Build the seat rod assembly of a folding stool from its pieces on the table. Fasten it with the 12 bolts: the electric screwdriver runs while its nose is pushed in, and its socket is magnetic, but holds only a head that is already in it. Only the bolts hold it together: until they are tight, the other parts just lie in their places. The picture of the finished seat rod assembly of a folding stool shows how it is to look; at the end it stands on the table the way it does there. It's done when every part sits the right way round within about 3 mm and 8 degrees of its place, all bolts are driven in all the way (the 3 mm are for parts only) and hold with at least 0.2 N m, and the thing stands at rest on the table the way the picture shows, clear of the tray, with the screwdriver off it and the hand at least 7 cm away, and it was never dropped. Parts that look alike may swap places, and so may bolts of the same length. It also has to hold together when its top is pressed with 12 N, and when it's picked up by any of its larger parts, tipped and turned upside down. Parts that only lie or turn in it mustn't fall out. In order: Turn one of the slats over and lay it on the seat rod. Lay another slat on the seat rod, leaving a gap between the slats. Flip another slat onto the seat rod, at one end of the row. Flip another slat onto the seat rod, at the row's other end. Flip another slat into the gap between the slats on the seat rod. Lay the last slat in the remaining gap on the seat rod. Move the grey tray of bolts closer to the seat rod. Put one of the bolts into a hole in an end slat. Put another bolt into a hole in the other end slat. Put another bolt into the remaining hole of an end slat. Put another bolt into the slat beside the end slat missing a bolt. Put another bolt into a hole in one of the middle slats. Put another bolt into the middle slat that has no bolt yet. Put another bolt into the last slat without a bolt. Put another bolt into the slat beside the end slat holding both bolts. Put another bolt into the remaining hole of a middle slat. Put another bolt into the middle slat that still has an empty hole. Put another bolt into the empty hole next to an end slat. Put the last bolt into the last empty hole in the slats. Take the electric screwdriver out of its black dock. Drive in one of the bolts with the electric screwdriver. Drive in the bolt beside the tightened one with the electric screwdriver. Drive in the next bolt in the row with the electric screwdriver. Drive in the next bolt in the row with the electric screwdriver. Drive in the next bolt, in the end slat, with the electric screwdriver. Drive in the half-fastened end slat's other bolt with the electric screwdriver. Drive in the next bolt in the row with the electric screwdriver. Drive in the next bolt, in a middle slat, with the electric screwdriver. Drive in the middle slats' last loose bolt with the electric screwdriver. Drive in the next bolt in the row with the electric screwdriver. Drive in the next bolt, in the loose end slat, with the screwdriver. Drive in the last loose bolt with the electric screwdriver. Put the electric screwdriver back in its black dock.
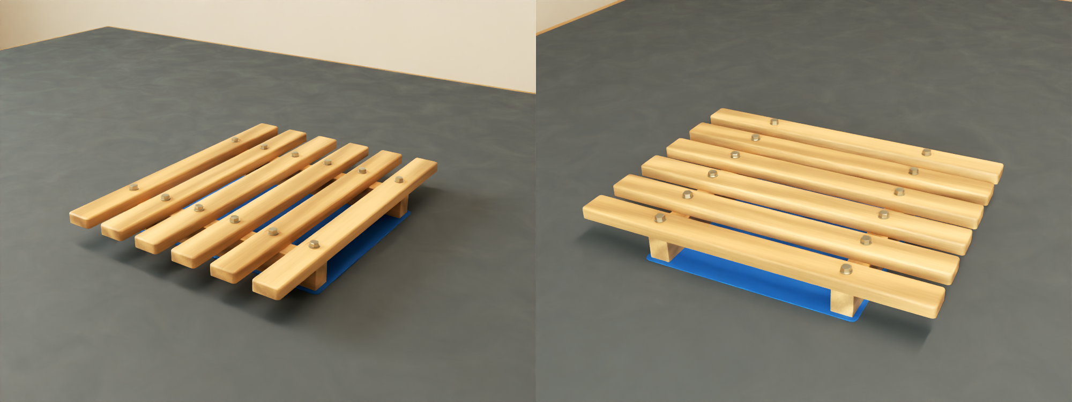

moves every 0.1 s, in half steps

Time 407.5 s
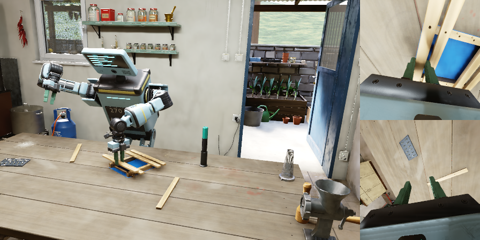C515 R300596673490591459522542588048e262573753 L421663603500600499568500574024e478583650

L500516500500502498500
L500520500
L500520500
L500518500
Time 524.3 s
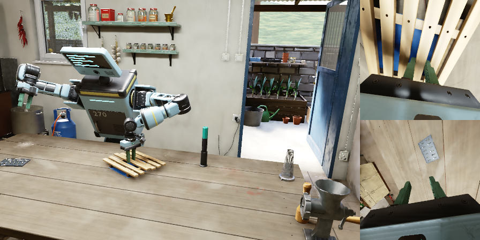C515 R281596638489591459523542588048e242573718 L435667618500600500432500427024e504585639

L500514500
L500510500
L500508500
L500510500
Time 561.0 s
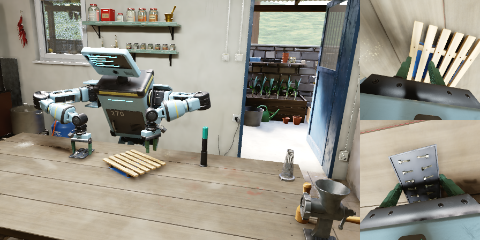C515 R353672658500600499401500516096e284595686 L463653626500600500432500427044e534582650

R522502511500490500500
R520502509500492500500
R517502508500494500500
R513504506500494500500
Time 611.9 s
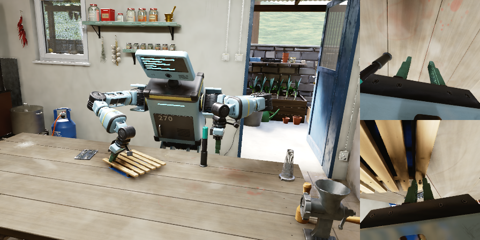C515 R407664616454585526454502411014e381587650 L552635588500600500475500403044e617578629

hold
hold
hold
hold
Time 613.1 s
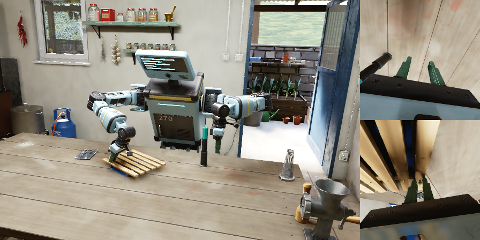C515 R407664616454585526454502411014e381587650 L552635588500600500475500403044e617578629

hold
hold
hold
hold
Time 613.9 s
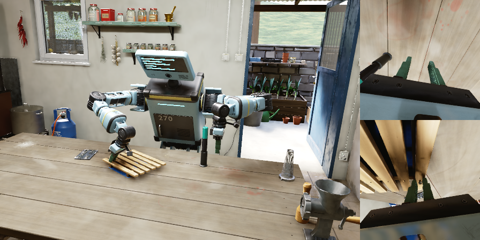C515 R407664616454585526454502411014e381587650 L552635588500600500475500403044e617578629

hold
hold
hold
hold
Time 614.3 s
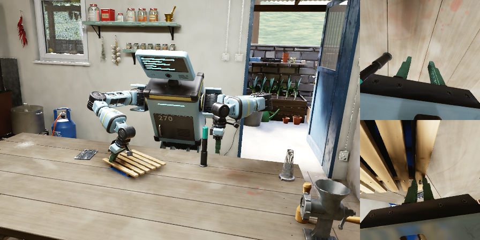C515 R407664616454585526454502411014e381587650 L552635588500600500475500403044e617578629

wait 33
R500498500
R500496500
R502494500
R502488500
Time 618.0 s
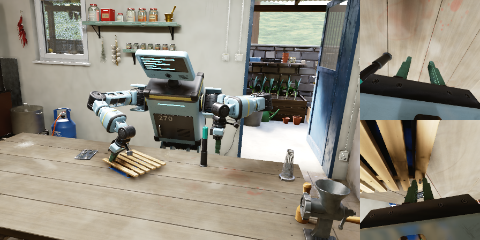C515 R408664616454585526454502411014e381587650 L552635588500600500475500403044e617578629

R500484502
R493480507497498496500
R486480514497498490500
R479482521496498484500
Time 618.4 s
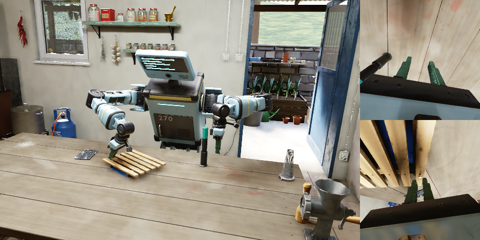C515 R406660618457587524455502411014e377584654 L552635588500600500475500403044e617578629

R472484526493496481500
R460488532490494475500
R453494539489494469500
R452496546489494467500
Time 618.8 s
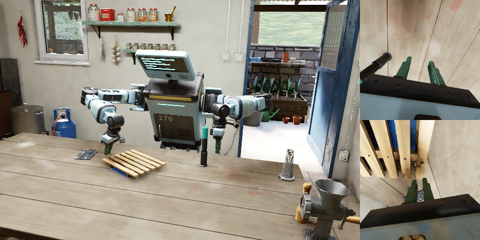C515 R398657625474595516459504409014e363584671 L552635588500600500475500403044e617578629

R450496546489494465500
R450498546489494465500
R452500546489494467500
R454500545489494467500
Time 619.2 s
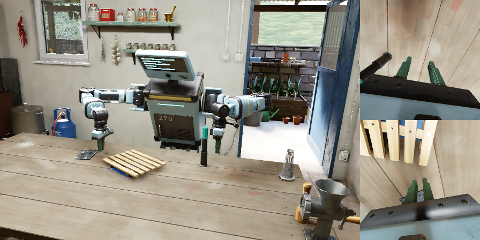C515 R387657635498600507465506406014e352588698 L552635588500600500475500403044e617578629

R452500546489494465500
R448502546489494465500
R448502546489494467500
R448504546487492468500
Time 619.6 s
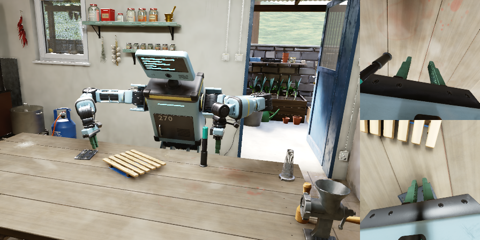C515 R376657646524597499471506404014e351592722 L552635588500600500475500403044e617578629

R451506548487492468500
R451508548489494467500
R450508546489494467500
R454510543489492469500
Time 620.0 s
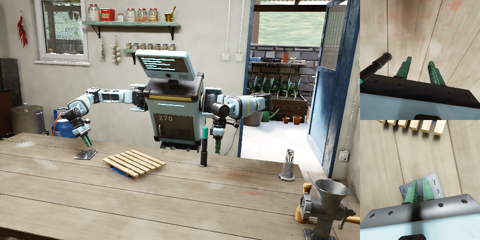C515 R365658656548587491477503403014e353594735 L552635588500600500475500403044e617578629

R457514539490494471500
R464518530493496477500
R471518523495496482500
R482518515497496490500
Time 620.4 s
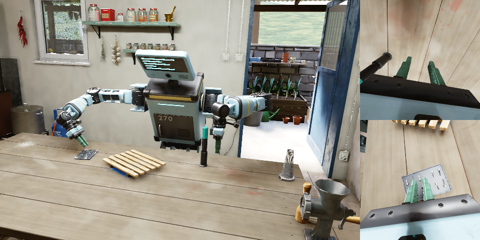C515 R357662663564576488481501402014e353594736 L552635588500600500475500403044e617578629

R491518509497498494500
R499514504
R500510502
hold
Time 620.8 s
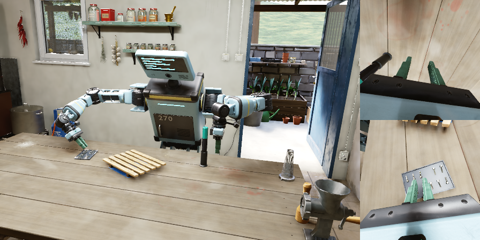C515 R356665665566574488482500402014e353595735 L552635588500600500475500403044e617578629

hold
hold
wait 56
R500502500
R504504499
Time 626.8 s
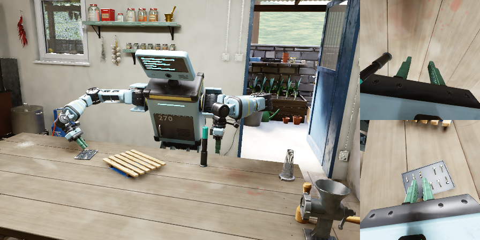C515 R356665665566574488482500402014e353595734 L552635588500600500475500403044e617578629

R510508499
R518514495500498500500
R521520495
R523524494500498500500
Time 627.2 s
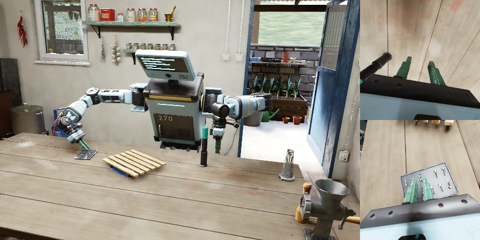C515 R360669664566574489483500401014e353595734 L552635588500600500475500403044e617578629

R521524495
R518518495
R512514496
R506510499
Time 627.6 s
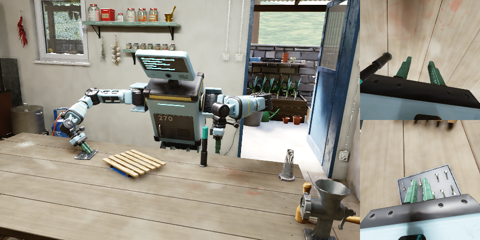C515 R363673663566574489484500401014e352595732 L552635588500600500475500403044e617578629

R502506502
R500504500
hold
R500504500502498500486
hold
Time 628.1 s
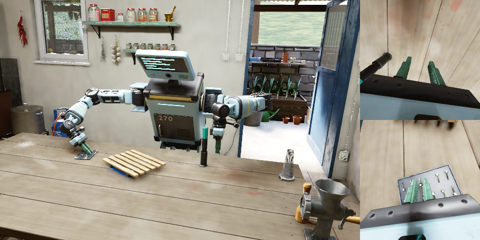C515 R363673663566574490484500401009e352595731 L552635588500600500475500403044e617578629

hold
hold
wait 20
R500500502
R500494502
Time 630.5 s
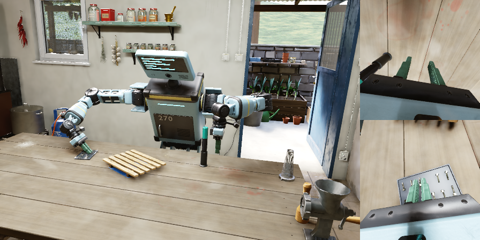C515 R363673663566574490484501401008e352595731 L552635588500600500475500403044e617578629

R500484502
R502476500
R508470497500502502500
R515468494503504506500
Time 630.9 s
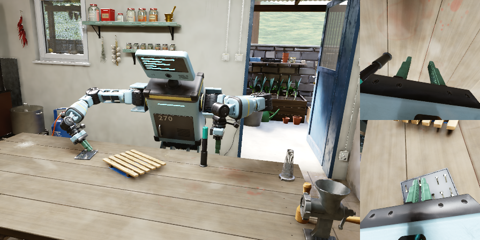C515 R364667663565575490483501401008e353595734 L552635588500600500475500403044e617578629

R528468488505506509500
R542470484510508513500
R558474479513510518500
R569476476515514522500
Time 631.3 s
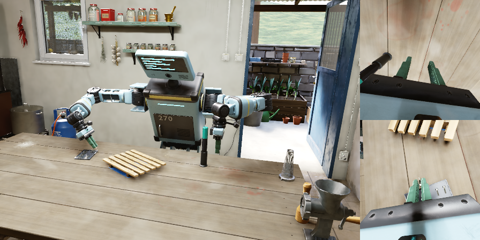C515 R375661659555583492476506403008e353594737 L552635588500600500475500403044e617578629

R576478470518516526500
R580480468518516526500
R582482468518516526500
R584484469518518526500
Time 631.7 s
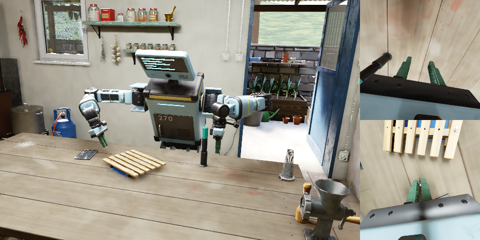C515 R393657652536593499462513408008e351593727 L552635588500600500475500403044e617578629

R584488469518518528500e493488396
R581494472518518528500 Le500500500
R581498472518518528500e512482365
R583498471518518526500
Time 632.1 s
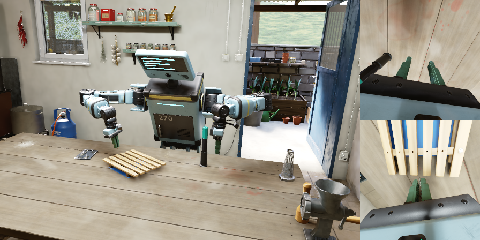C515 R411655645516598508448516416008e351591701 L552635588500600500475501403044e617578629

R582492470518516526500
R585494473520516527500e561480351
R585494473518518528500 Le500504500
R585498473518518528500e590484369
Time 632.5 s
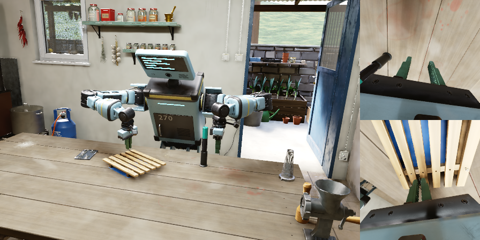C515 R430655639497597522434515426008e364587669 L552636588501600501476501403044e617577629

R583500473518516526500 Le500506500
R583496471516516526500e608488397
R584504477518516528500
R585500471518516526500
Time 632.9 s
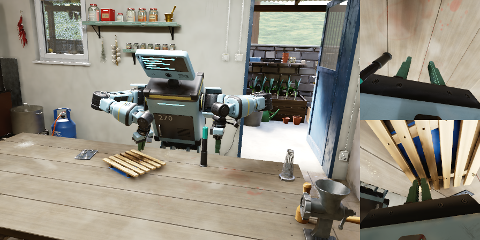C515 R449654633481591537423509437008e388585645 L552635588500600500475500403044e617577629

R581508476518516526500
R577506476516516526500
R570510479513514522500
R558516481511510517500e593510476
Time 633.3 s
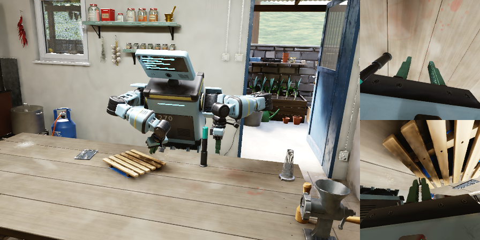C515 R465656628470581550415502447008e413589634 L552635588500600500475500403044e617577629

R540516486508508513500e577498485
R527514490505506509500
R515512494
R506510497
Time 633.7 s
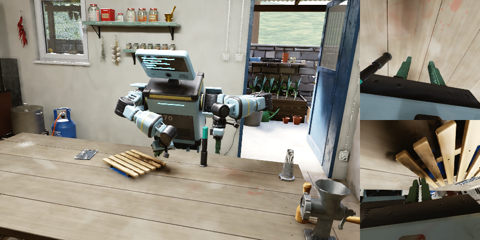C515 R470659626467577554413499450008e425590632 L552635588500600500475500403044e617577629

hold
hold
hold
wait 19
R500504500
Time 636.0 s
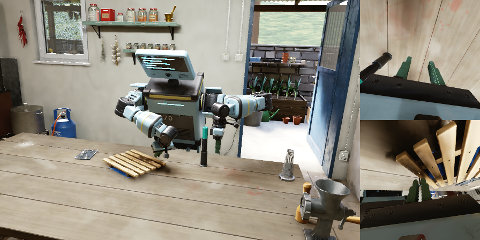C515 R470659626468578554413499450008e425591632 L552635588500600500475500403044e617577629

R500508500
R500512500
R498514500500502502500
R498512502
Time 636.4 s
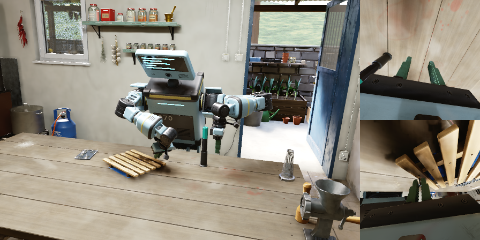C515 R470661626467577555413498451008e426592632 L552635588500600500475500403044e617577629

R500510502500500500500
R500506500
R500504498
R500504498
